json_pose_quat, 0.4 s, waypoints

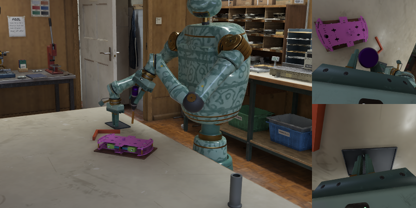R 377 -400 15, 0 0 -100, 23 -97 0, 9. L 421 -60 234, 42 -26 -87, 20 -91 37, 31. Base. Camera 1194 1558 626, -47 -85 -23, -88 48 1
{"right": {"position": [0.377, -0.400, 0.015], "rotation": [0.000, 0.993, 0.116, -0.001], "gripper": 0.009}, "left": {"position": [0.421, -0.060, 0.234], "rotation": [0.164, 0.957, 0.138, 0.194], "gripper": 0.031}, "base": [0.000, 0.000, 0.000]}

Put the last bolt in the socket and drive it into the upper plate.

{"right": {"position": [0.379, -0.400, 0.016], "rotation": [0.002, 0.993, 0.115, 0.001], "gripper": 0.006}, "left": {"position": [0.421, -0.059, 0.234], "rotation": [0.163, 0.957, 0.134, 0.198], "gripper": 0.000}}
